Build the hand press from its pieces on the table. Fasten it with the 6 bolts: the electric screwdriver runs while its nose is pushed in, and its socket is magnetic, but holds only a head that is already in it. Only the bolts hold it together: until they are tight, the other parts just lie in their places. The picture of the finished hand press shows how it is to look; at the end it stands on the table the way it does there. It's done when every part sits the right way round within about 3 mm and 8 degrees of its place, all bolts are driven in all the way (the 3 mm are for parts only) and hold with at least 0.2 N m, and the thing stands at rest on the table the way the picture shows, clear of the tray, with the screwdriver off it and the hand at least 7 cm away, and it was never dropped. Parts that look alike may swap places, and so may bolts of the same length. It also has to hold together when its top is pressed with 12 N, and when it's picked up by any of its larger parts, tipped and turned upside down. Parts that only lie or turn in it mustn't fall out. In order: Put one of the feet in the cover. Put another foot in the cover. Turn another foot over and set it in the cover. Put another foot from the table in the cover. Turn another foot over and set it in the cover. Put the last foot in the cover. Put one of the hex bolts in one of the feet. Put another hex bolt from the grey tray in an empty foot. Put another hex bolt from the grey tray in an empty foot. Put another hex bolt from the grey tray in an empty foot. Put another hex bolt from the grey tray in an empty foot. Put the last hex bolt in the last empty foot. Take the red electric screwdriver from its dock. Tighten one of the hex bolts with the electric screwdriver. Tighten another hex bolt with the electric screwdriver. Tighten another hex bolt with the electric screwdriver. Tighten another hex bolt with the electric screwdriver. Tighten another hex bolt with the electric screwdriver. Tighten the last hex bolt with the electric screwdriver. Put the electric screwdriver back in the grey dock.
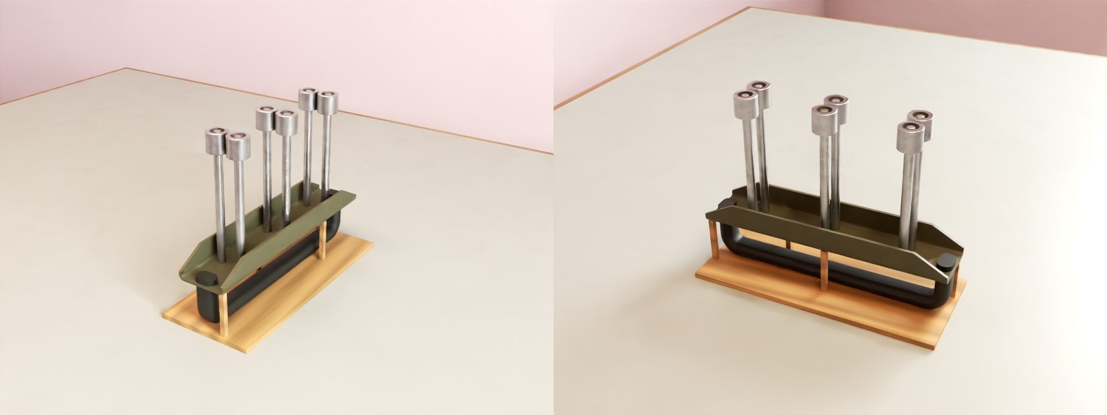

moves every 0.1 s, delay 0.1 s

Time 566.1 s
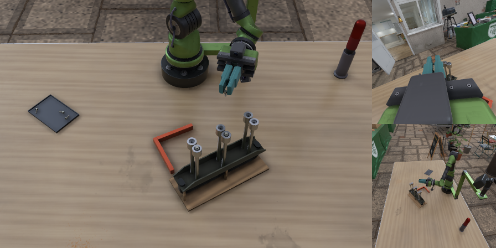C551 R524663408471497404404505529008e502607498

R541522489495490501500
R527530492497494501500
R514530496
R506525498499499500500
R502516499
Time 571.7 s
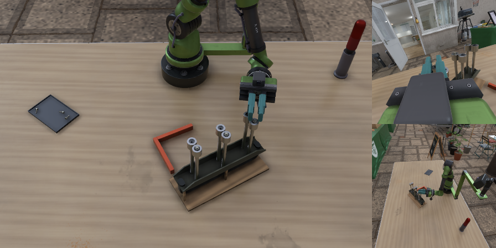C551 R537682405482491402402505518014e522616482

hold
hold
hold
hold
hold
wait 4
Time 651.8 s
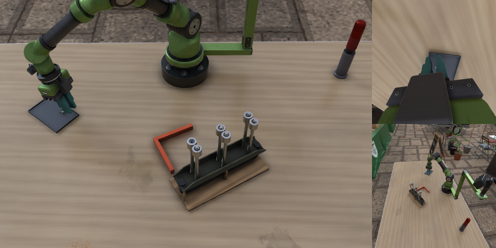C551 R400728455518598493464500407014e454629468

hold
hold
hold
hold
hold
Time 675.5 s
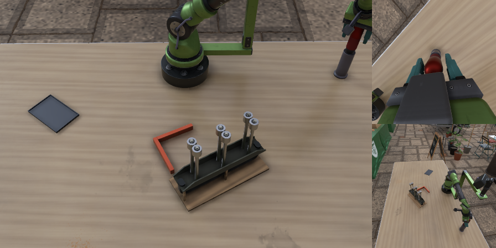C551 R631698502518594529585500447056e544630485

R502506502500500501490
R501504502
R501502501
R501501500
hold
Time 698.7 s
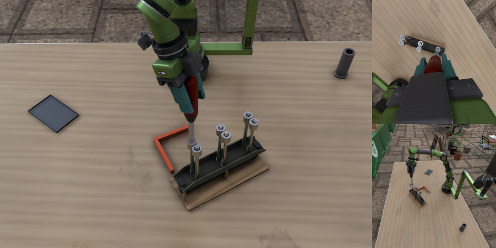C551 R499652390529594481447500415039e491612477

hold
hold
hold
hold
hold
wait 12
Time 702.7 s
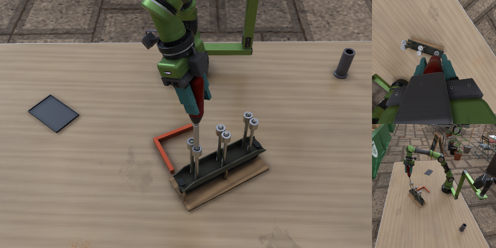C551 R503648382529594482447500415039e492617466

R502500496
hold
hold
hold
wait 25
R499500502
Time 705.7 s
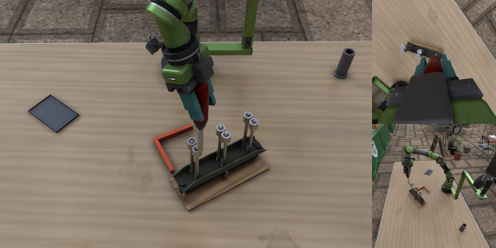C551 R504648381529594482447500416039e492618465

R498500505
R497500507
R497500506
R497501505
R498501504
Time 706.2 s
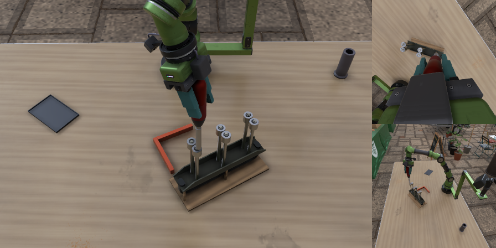C551 R503649384529594482447500415039e492616469

R499501503
R500501501
hold
R499500500
hold
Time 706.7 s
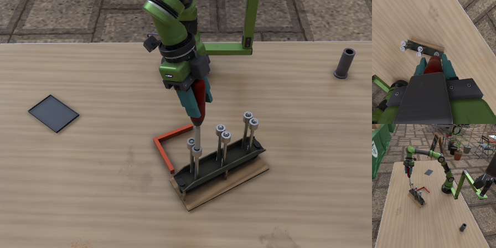C551 R502649385529594482447500415039e492615470

hold
hold
hold
hold
hold
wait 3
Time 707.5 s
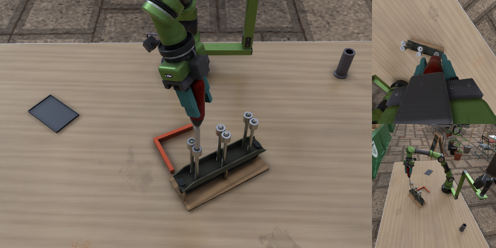C551 R502649385529594482447500416039e492615470

hold
hold
hold
hold
hold
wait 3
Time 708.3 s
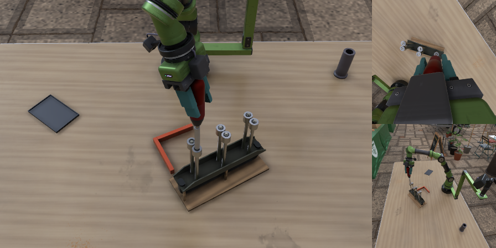C551 R502649385529594481447500416039e492615470

hold
hold
R500501500
R500503500
R499505500
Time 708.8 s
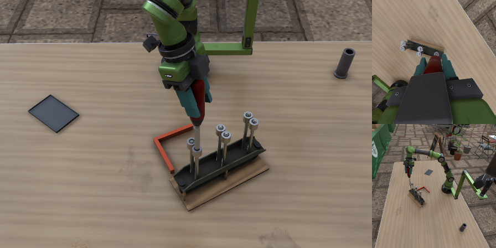C551 R502649385529594481447500416039e492615470

hold
R500503500
hold
hold
hold
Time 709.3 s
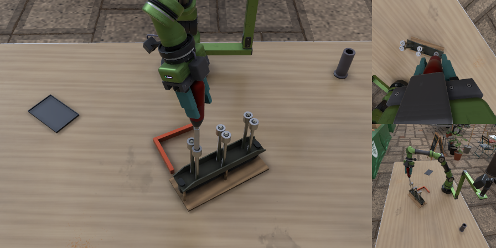C551 R502650385529594481446499416039e492615470

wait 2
R500502500
hold
R500503500
R500504500
R500504500
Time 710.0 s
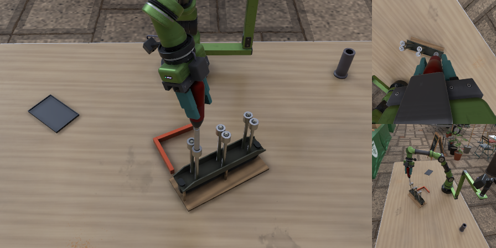C551 R502651385529594481446499416039e492615470

hold
hold
R500504500
hold
R500504500
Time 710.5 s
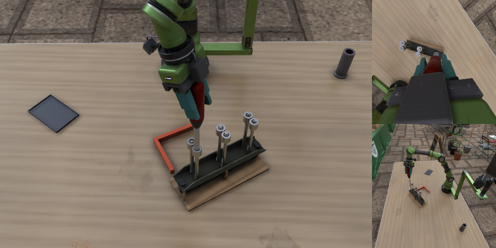C551 R502651385529594481447499416039e492615471

hold
hold
hold
R500504500
hold
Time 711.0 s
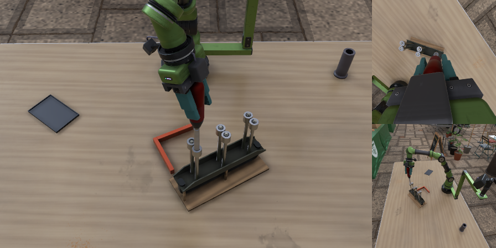C551 R502651385529594481447499415039e492615471

R500504500
hold
R500504500
hold
R500504500
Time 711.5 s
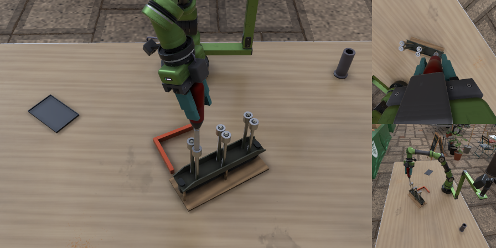C551 R502651385529594481447499415039e492615471

hold
R500504500
R500505500
R500505501
hold
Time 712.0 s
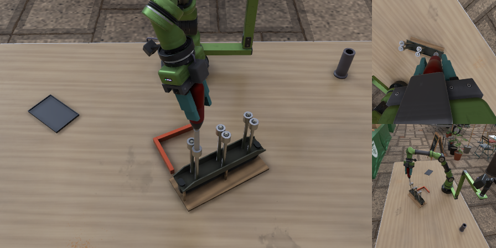C551 R502652385529594481446499416039e492615471

hold
R500504500
hold
hold
R500504500
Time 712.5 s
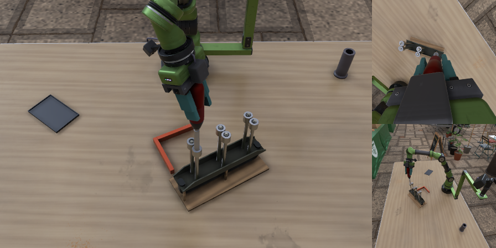C551 R502652385529594481446499416039e492615471

R500505500
hold
hold
R500505500
hold
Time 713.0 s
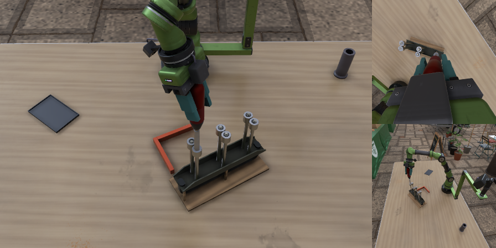C551 R502652385529594481447499415038e492615471

R500504500
hold
hold
hold
hold
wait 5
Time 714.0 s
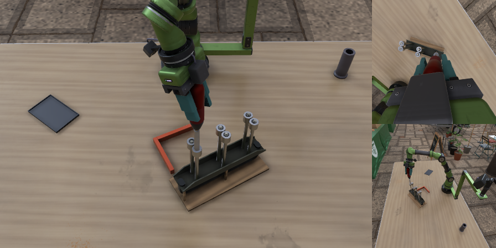C551 R502652385529594481446499416038e492615471

hold
hold
hold
hold
hold
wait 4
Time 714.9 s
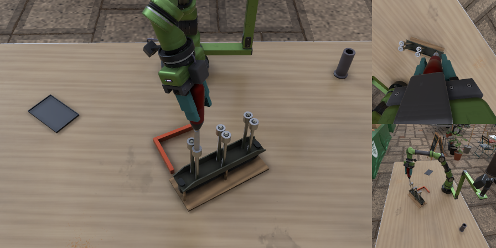C551 R502652385529594481446499416038e492615471

hold
hold
hold
hold
hold
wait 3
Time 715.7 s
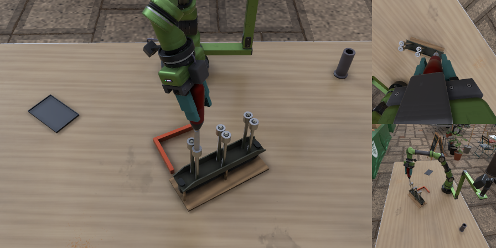C551 R502652385529594481446499416038e492615471

hold
hold
hold
hold
hold
R500502500
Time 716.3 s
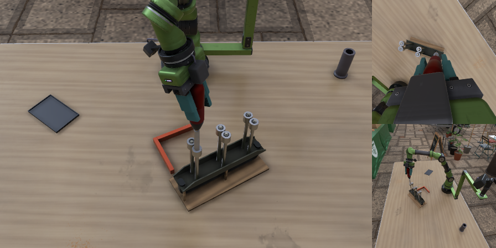C551 R502652385529594481446499416038e492615471

R499500500
R500498500
R500496501
R500495501
R500492501
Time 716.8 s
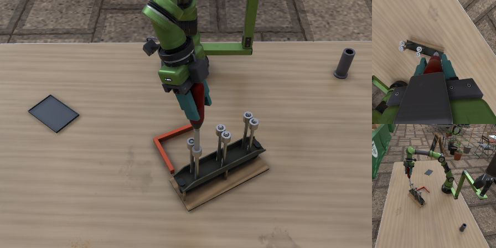C551 R502651384529594481447500415038e492615470

R504491502
R510494504500499500500
R520494507500496500500
R530494511500493500500
R533495512500491500500
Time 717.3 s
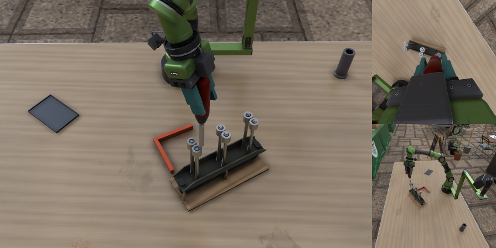C551 R508648387529594483450500414038e494614472

R531497512500492500500
R525499509500494500500
R519500506
R512500504500498499500
R507500502
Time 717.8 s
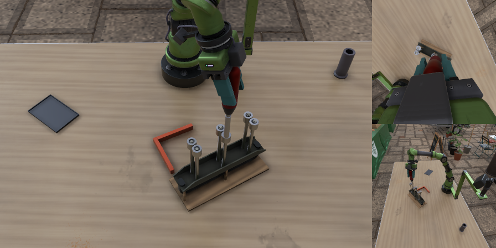C551 R522648392531594486459500409038e497613475

R503499501500500500500
hold
hold
hold
hold
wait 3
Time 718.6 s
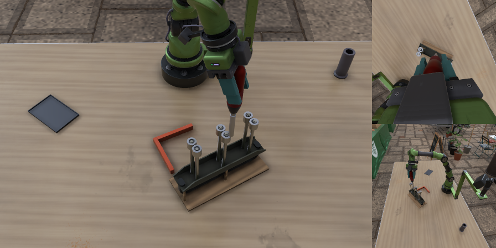C551 R523648392531594486460500408038e497613475

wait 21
R498500502
R496501505
R495501506
R495500505
R496500504
R498500503
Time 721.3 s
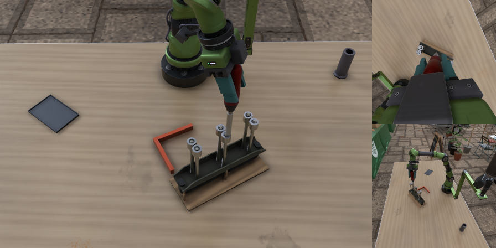C551 R521648394531594486460500408038e496612478

R499500502
R499500501
hold
hold
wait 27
R500501500
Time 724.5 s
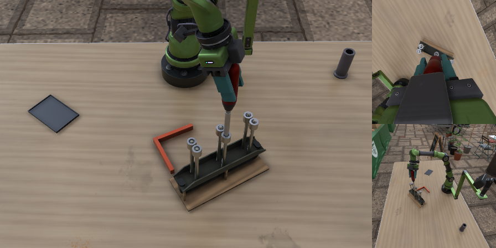C551 R520649395531594486460500408038e496611478

R500503499
R500504499
hold
hold
hold
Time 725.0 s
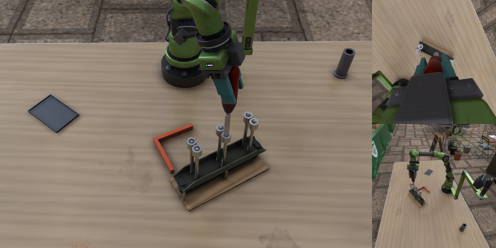C551 R521650395531594486460500408038e496611478

hold
hold
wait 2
R500500500
R500501500
R500502500
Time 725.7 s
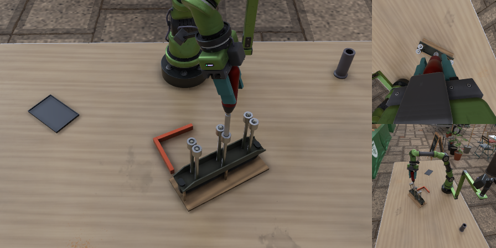C551 R521650395531594486460500408038e496611478

R500503501
hold
R500504500
hold
R500504500
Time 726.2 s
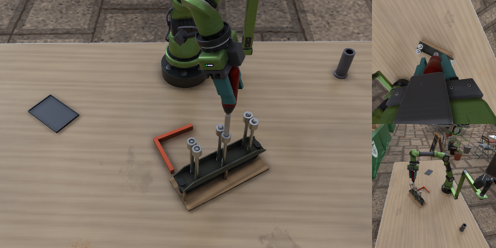C551 R520651395531594486460500409038e496611479

hold
R500504500
hold
R500504500
R500504500
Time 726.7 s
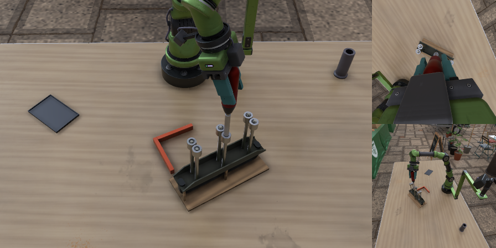C551 R520651395531594486460500408038e496611479

hold
R500504500
hold
R500504500
hold
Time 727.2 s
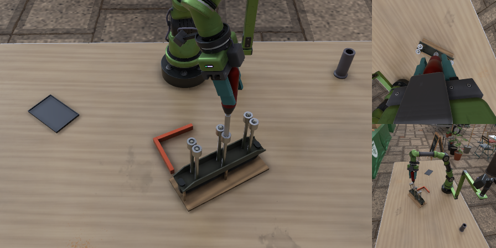C551 R520651395531594486460500408038e496611479

R500504500
hold
R500504500
hold
R501504500
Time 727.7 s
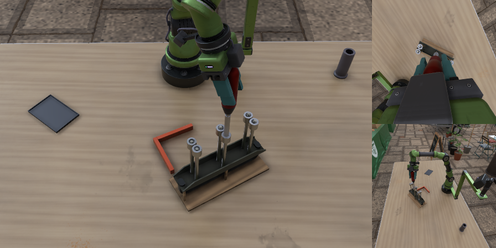C551 R520651395531594486460500408038e496611479

hold
R500504500
R500504500
R500505500
hold
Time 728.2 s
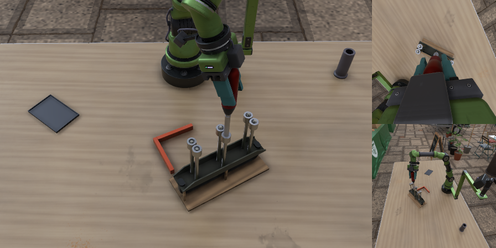C551 R520652395531594486460500408038e496611479

hold
R500504500
hold
R501504500
hold
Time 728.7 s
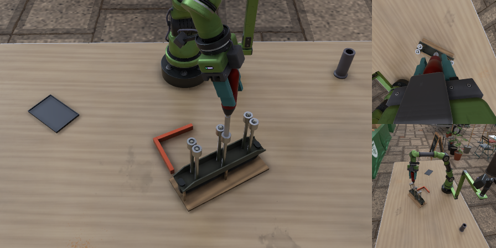C551 R521652395531594486460500409038e496611479

R501505500
hold
hold
R500503500
hold
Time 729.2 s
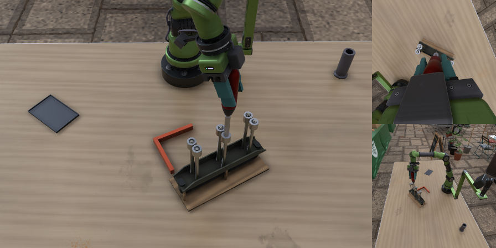C551 R521652395531594486460499408038e496611479

hold
hold
hold
hold
hold
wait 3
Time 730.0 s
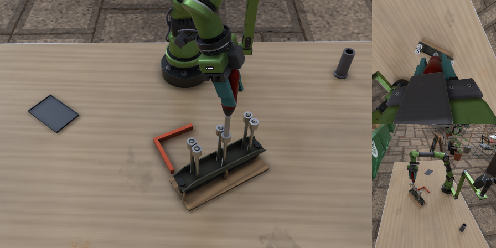C551 R521652395531594486460499409038e496611479

hold
hold
hold
hold
hold
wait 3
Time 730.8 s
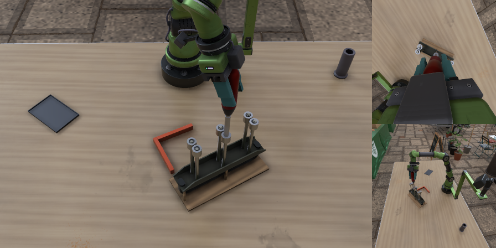C551 R521652395531594486460499409038e496611479

hold
hold
hold
hold
hold
hold
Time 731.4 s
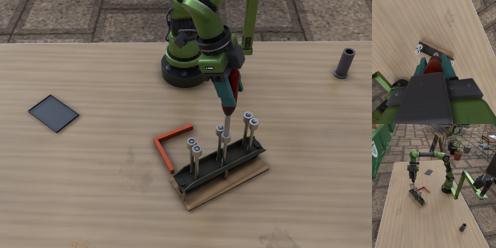C551 R521652395531594486460499409038e496611479

hold
hold
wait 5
R500501500
R500498500
R500496500
